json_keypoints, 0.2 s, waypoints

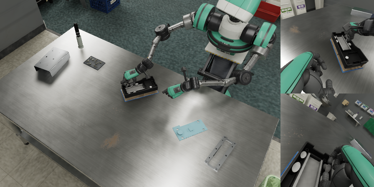R 636 -457 53, 18 -15 -97, 71 -66 23, 12, tips 18 28 107, 18 66 107, 7 43 74, -10 40 66, -22 39 60. L 564 -168 123, -43 -43 -79, -82 55 15, 16, tips 17 -25 107, 17 -69 108, 6 -43 74, -9 -40 66, -22 -39 60. Base. Camera 1529 248 1349, -53 -35 -77, -55 83 -1
{"right": {"points": [615.3, -438.3, 170.1, 625.0, -446.3, 49.6, 647.9, -467.5, 57.2], "thumb": [17.7, 27.7, 106.7], "index": [17.6, 66.3, 107.3], "middle": [6.6, 43.3, 73.8], "ring": [-9.5, 40.0, 65.8], "little": [-21.5, 39.2, 59.6]}, "left": {"points": [616.3, -116.2, 217.7, 549.4, -158.3, 125.7, 578.9, -178.2, 120.3], "thumb": [16.8, -25.0, 106.7], "index": [17.3, -68.6, 107.7], "middle": [6.5, -43.4, 74.2], "ring": [-9.5, -40.3, 65.9], "little": [-21.5, -39.0, 59.6]}, "base": [0.0, 0.0, 0.000]}

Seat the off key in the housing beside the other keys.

{"right": {"points": [618.2, -440.1, 169.8, 626.9, -447.2, 49.3, 649.8, -468.3, 56.4], "thumb": [16.7, 27.7, 105.7], "index": [16.9, 65.6, 107.6], "middle": [6.6, 43.5, 73.4], "ring": [-9.5, 40.0, 65.9], "little": [-21.4, 39.2, 59.7]}, "left": {"points": [616.6, -114.8, 217.9, 550.1, -157.8, 126.1, 579.0, -177.3, 121.0], "thumb": [16.7, -24.8, 106.7], "index": [17.2, -67.9, 107.7], "middle": [6.5, -43.3, 73.6], "ring": [-9.5, -39.5, 65.7], "little": [-20.6, -39.3, 59.8]}, "base": [0.0, 0.6, 0.000]}
